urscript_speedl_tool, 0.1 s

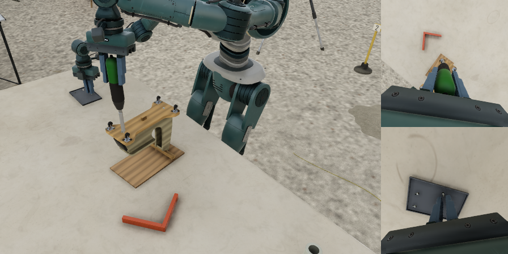R -464 770 1322, 1 100 1, 94 0 -35, 9. L -199 410 764, -3 99 -14, -95 1 32, 34. Base. Camera 800, 0 60 80, 100 0 0

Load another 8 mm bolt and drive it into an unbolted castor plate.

speedl(in_tool([0.000, 0.000, 0.000, 0.00, 0.00, 0.00]), a=5) # right
rq_move(233) # right
speedl(in_tool([-0.008, 0.024, 0.019, 0.00, 0.00, 0.00]), a=5) # left
rq_move(255) # left
set_base([0.000, 0.000, 0.00])
